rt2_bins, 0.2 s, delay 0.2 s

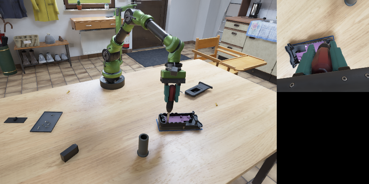R 427 -343 179, 9 -26 -96, -95 -30 -1, 32. Camera 453 -982 584, -22 83 -52, 96 28 3

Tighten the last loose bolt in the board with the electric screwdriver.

0 128 129 126 128 128 128 255
